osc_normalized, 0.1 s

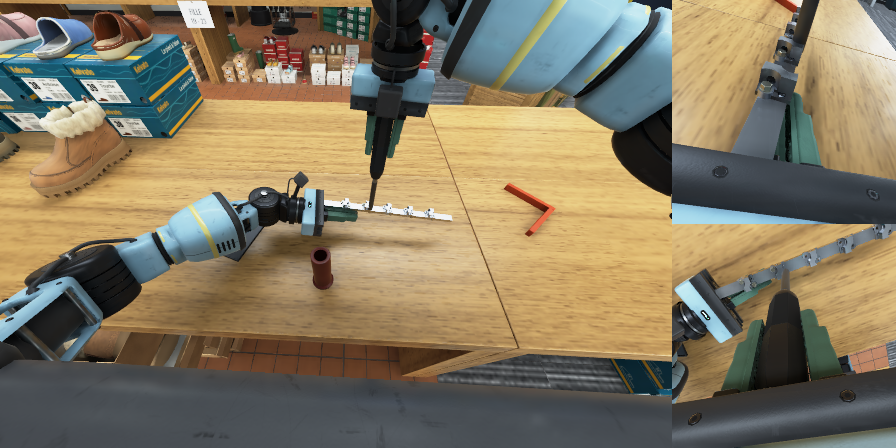R 566 -58 1011, -2 1 -100, -17 -99 -1, 28. L 565 -18 817, 7 -98 -18, -100 -8 0, 2. Base. Camera 204 4 1258, 60 3 -80, 5 -100 0

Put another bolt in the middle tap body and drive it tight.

[0.001, 0.008, -0.017, 0.007, 0.002, 0.002, 1.00, 0.000, 0.007, -0.010, 0.000, 0.000, 0.000, 0.99, 0.000, 0.000, 0.000]
